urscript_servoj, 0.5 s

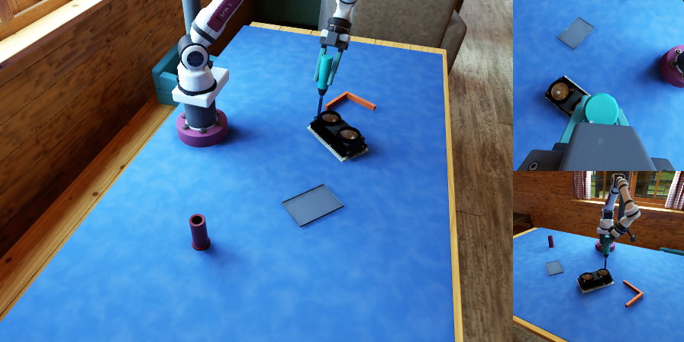R joints -32 35 84 -53 100 108, 365 125 201, -9 -50 -86, -99 17 0, 33. Camera 486 -901 814, -22 67 -71, 95 31 0
servoj([-0.5659, 0.6104, 1.4597, -0.9232, 1.7478, 1.8924])
rq_move(149)

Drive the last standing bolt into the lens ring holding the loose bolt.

servoj([-0.5660, 0.6126, 1.4623, -0.9209, 1.7418, 1.8969])
rq_move(254)
